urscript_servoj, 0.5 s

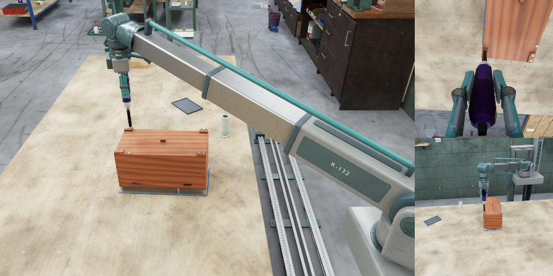R joints 37 103 255 255 -1 -104 -41, 797 -574 331, 0 -2 -100, -6 100 -2, 29. Torso joints 605. Base. Camera 537 599 899, -2 -84 -55, -100 2 0
servoj([0.6517, 1.8029, 0.255, 0.255, -0.0178, -1.8066, -0.7198])
rq_move(179)
set_torso([0.605])
set_base([0.000, 0.000, 0.0000])

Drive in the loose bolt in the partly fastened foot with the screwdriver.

servoj([0.6520, 1.7923, 0.253, 0.253, -0.0153, -1.7964, -0.7194])
rq_move(255)
